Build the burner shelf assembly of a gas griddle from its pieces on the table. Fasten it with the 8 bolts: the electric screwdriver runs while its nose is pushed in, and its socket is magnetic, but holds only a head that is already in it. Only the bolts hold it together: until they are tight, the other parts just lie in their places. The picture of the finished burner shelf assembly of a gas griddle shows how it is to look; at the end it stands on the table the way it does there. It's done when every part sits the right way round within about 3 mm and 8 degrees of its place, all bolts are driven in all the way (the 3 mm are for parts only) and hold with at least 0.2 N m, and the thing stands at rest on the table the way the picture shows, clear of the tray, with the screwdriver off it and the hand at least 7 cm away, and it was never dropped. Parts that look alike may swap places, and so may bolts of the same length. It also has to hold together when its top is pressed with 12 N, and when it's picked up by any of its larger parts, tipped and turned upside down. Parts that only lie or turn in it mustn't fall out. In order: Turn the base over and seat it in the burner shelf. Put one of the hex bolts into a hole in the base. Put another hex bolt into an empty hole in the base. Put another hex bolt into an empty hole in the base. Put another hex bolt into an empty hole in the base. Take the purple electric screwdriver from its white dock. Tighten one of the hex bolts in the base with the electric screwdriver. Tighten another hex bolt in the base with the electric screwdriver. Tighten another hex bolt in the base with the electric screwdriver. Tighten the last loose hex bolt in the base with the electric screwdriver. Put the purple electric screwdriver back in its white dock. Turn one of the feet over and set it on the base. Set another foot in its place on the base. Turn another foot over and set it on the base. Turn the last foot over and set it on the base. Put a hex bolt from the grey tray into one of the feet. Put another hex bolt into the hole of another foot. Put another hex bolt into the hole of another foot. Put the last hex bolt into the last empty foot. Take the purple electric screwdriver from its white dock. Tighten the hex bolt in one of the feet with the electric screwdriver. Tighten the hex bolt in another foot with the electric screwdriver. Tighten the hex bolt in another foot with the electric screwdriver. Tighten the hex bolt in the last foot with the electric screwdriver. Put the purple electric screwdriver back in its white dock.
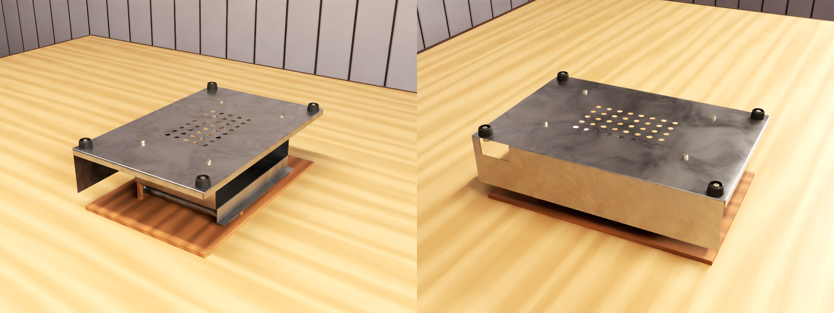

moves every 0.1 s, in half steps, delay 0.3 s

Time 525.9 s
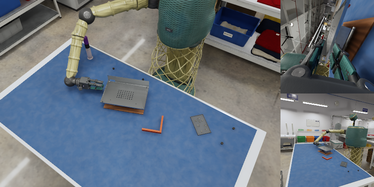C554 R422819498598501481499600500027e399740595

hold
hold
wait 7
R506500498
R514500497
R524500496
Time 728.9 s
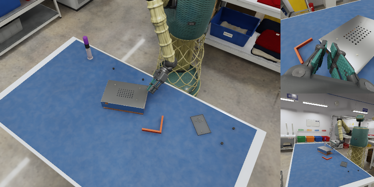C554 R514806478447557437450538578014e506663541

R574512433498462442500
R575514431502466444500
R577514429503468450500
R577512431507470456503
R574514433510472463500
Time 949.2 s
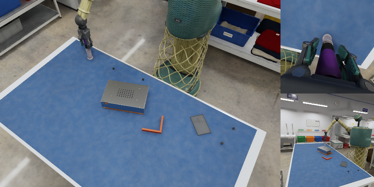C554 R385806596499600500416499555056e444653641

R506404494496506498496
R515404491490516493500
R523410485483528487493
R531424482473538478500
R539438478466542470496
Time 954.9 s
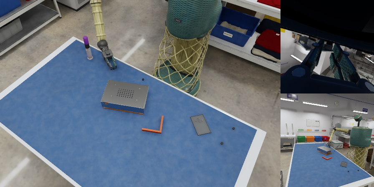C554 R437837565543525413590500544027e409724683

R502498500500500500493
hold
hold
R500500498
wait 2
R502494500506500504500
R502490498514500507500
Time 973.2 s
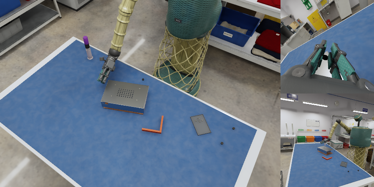C554 R427799495468527409444572541015e487671573

R497490456481446539500
R499494458479446539500
R498496462479446539500
R496498466478446537500
R498500472476448535500
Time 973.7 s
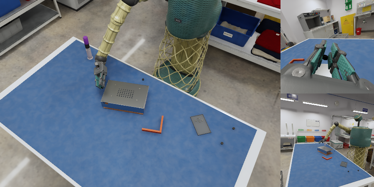C554 R426794481512507401413548493015e479688569

R499502478476452531500
R499502482478458525500
R499506486481466519500
R501514490485474515500
R500524494492486507500
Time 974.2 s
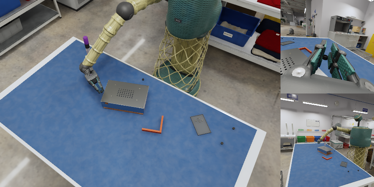C554 R426794473554499416417516447015e470712566

R500524498496496502500
R500514500
hold
hold
hold
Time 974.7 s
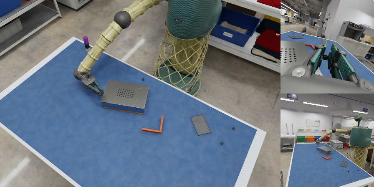C554 R426799470570497429429500430015e464729567

hold
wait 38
R502506500
R500520500
R500534500
R500540500
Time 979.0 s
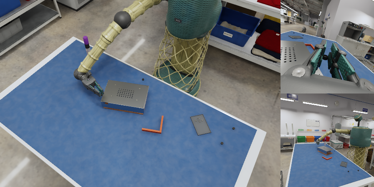C554 R426799470570497429429500430015e464729567

R500542500
R500542498
R502538500
R502528500
R500516500
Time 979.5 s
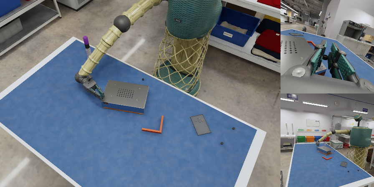C554 R426809470570497429429500430015e463737568

R500504500
hold
hold
hold
hold
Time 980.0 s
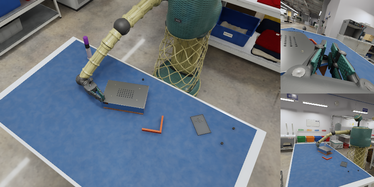C554 R426815470570497429429500430015e462744569

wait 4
R500502500
R500506500
R500508500
R502508500
R500500500
hold
hold
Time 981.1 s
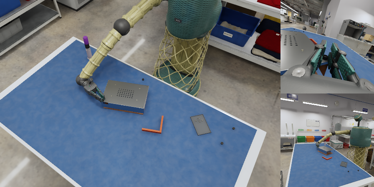C554 R426815470570496429429500430015e462745569

R502500500
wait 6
R502500500500500500515
R502500500500500500509
hold
hold
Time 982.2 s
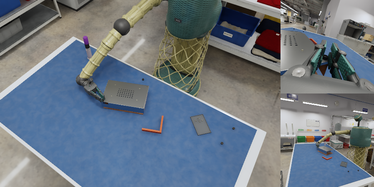C554 R426815470570497429429500430015e462744569

hold
R500498500
hold
hold
hold
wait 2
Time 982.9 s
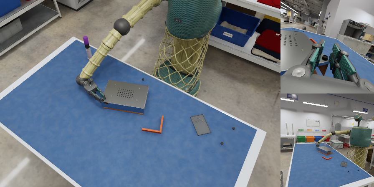C554 R426815470570497429429500430025e462744569

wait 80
R500488500
R500474500
R502462500500504502500
R504458500498510504500
R508462503496524506500
R512472505495538508500
R515478509495550514500
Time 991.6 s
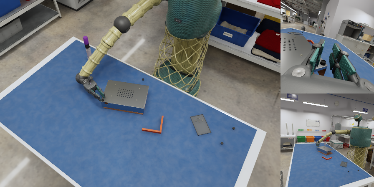C554 R426810470568497427427499432025e463739568

R519482513497556520500
R525484518500558524500
R529486520504558530504
R531490524512556535500e581408489
R534492526518554537500e558404508
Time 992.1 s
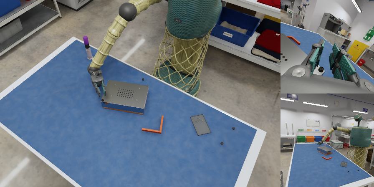C554 R429803472537498407408488464025e474711564

R542496533526552536497e545400521
R553500541534548530500e550402525
R567506548545540521500e552406529
R577510555551530511500e552408533
R580514561554518503500e531414542
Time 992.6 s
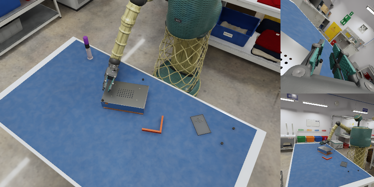C554 R439801481478516404411455513025e491685564

R584520562554504495500e511424549
R584522560551494489504e515434543
R584522558549488487500
R584524558547486483496
R584528558545488479500
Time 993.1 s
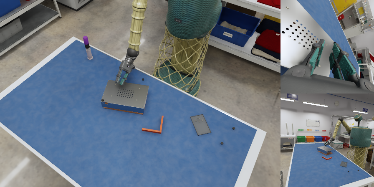C554 R460805498460554426417444503026e502662574

R581532557544488477500
R577538557546488475500
R575542553548490475500
R571546549548492475500
R562548540546494477500
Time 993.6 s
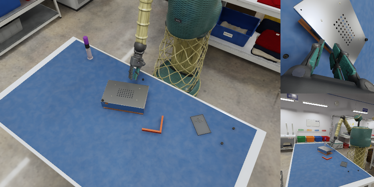C554 R482813516479586453411463473026e510651580

R546548533541494483500
R531550522533492490500
R521550511524494496500
R512546505514496497500
R504538500506498498500
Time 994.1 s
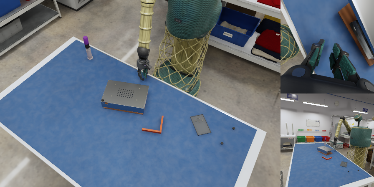C554 R498826529498600491409494458026e511655576

R498522500
R500508500
hold
hold
hold
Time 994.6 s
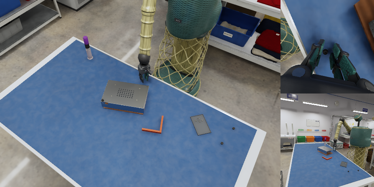C554 R500835530500600500411500455026e512664569

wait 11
R500500500
R500506500
R502514500
R502518498
R502518498
R502512500
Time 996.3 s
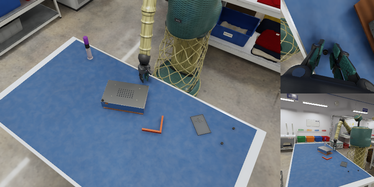C554 R501836530500600500411500455026e511665568

hold
R500500500
R500500500500500500484
hold
hold
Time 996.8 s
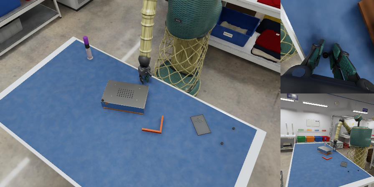C554 R501840529500600500411500455026e511668566

hold
hold
R500500500500500500493
hold
hold
hold
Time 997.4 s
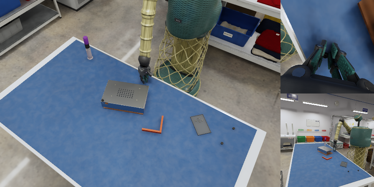C554 R501840529500600500411500455015e511668566

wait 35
R500492500
R500476500
R494460500500502500500e513468517
R480448495500508500500
R461444487502514500500
R439446480502518502500
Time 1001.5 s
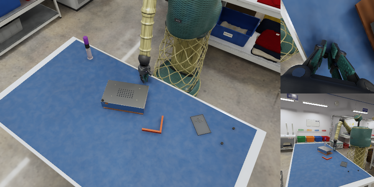C554 R501836529500600500410500455015e511666568

R423450477502522504500
R419454475500524506500
R417458475499524508500
R413462476501526508500
R411464474501528508500
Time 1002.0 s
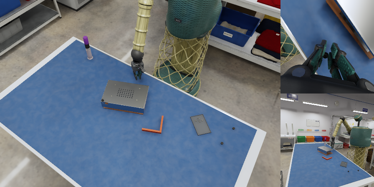C554 R486822525498600501404498470015e511658574

R413466474499528510500
R413468474497532510500
R413470474497536508500
R412474472498538504500
R414480472496542500500
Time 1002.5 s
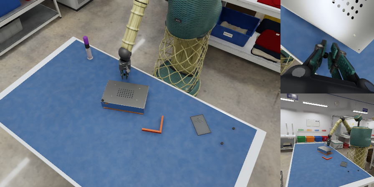C554 R462812518491600502400491496015e510657574

R423488475496546498500
R439496480494544494500
R455502485493540492500
R468510492495532490500
R480518497497522492500
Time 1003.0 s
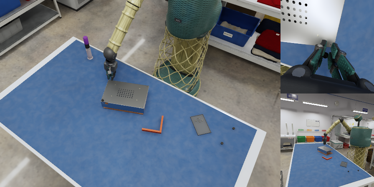C554 R440806510492600503407492536015e504664571

R492526497496512496500
R500524498498504500500
hold
hold
hold
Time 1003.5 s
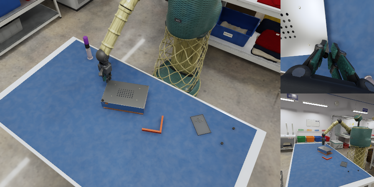C554 R433811508500600500417500556015e494670571

hold
hold
hold
hold
hold
R500500500
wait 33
R502510500
R502520500
R502522498
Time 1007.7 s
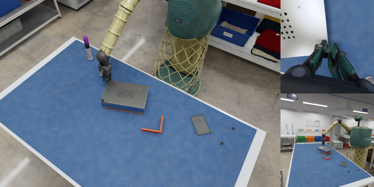C554 R433812508499600500417499555015e494671570

R502516498
R502508500
hold
hold
hold
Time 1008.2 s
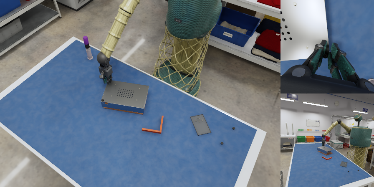C554 R434816508499600500417499555015e493673569

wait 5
R500500500
R500504500
R502506500e504506494
R502508498
hold
R500498500
hold
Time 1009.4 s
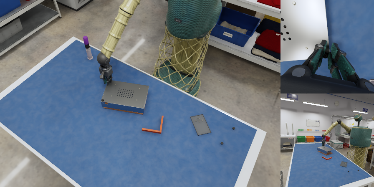C554 R434817508499600500417500555015e494674569

hold
R502500500
hold
hold
hold
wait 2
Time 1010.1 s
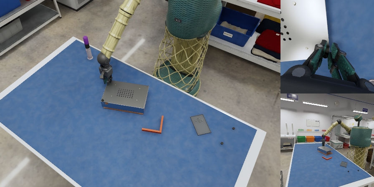C554 R434817508499600500417499555015e494674568

hold
R500500500500500500515
R500500500500500500509
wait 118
R500496500
R500486500
R500476500
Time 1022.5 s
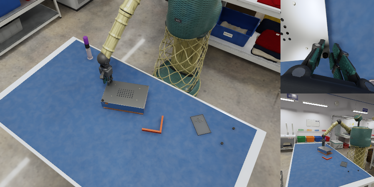C554 R434817508499600500417499555024e494674568

R500468500
R500462500
R500458502
R502456502
R502464500
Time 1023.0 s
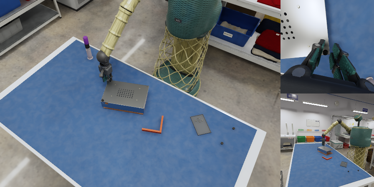C554 R434811508499600500417499555024e495671570

R502476498
R500488498
hold
hold
hold
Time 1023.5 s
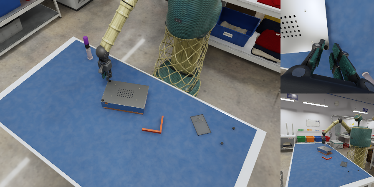C554 R434802508499600500417499555024e497665573

hold
R500498502
R498498504 B500500502
R496500506 B500500504
R494500506500502500500 B500500507
R491500509 B500500509
R489500513500502500500 B500500511
R483500519500504500500 B500500514
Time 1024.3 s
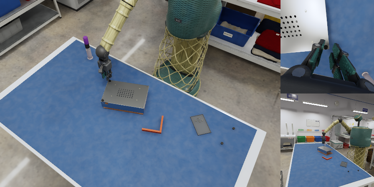C554 R434802508499600500416499555024e497665573

R479498523500504500500 B500500516
R476500527500506500500 B500500517
R472500532500506500500 B500500518
R466500538500506500500 B500500520
R461498540500508500500e483494511 B500500521
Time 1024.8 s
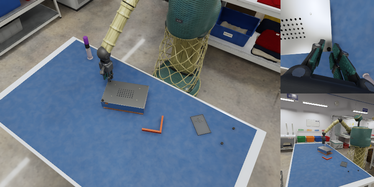C554 R437802505500600500415500553024e498664570

R461498542500508500500 B500500522
R461500546500508500500 B500500523
R457500547500508502500 B500500523
R455498549502508502500 B500500523
R455498549502508500500 B500500523
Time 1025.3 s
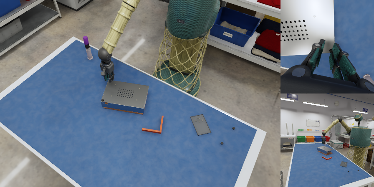C554 R439802503500600500415500553024e499662566

R453498549500508500500 B500500523
R453500549500510500500 B500500523
R455500549500510500500 B500500522
R455500547500508500500 B500500521
R457498547500508500500 B500500520
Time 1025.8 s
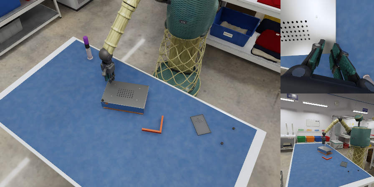C554 R440802502499600500414499552024e499659563

R459500545500508500500 B500500519
R459498543502508500500 B500500517
R461500542502508500500 B500500515
R466500538500506500500e485496511 B500500513
R470500534500506502500 B500500511
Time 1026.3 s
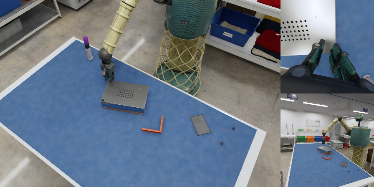C554 R439802502500600500415500552024e497657561

R474498528500506502500 B500500508
R479498523500504500500 B500500506
R481500521500504500500 B500500504
R487500515
R491498511500502500500
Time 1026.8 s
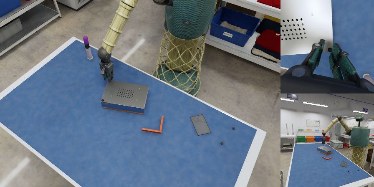C554 R437802504499600500415499553024e497656560

R493498510
R495500508
R498500502
hold
hold
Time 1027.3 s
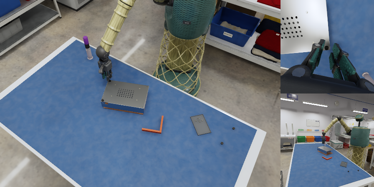C554 R434802507499600500416500555024e495655561

hold
hold
hold
hold
R502498498 B500500503
R511498489500498500500 B500500511
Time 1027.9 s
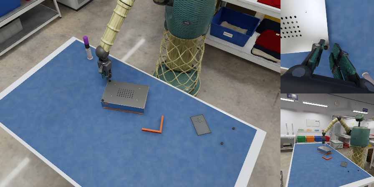C554 R434802508499600500416500555024e494655561

R528500474500494500500 B500500523
R545500457500492500500 B500500534
R553498451500492502500 B500500544
R555498453500492502500 B500500553
R555498459500492500500 B500500561
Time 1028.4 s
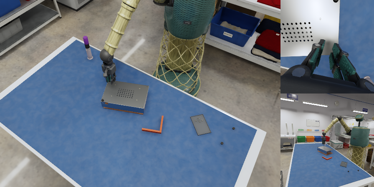C554 R445802497500600500412500548024e499655557

R550500467500492500500 B500500568
R546500475500492500500 B500500573
R539498480500494500500 B500500576
R531498488500496500500 B500500578
R520498495 B500500578
